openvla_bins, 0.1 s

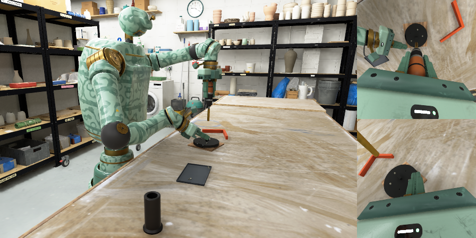R 126 82 1061, 80 44 40, 32 26 -91, 0. L 144 -113 1090, -1 97 23, 82 -12 55, 32. Base. Camera 385, 0 -97 -23

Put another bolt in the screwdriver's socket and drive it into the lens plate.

125 133 112 124 134 144 35 128 128 128 128 128 128 51 128 128 128
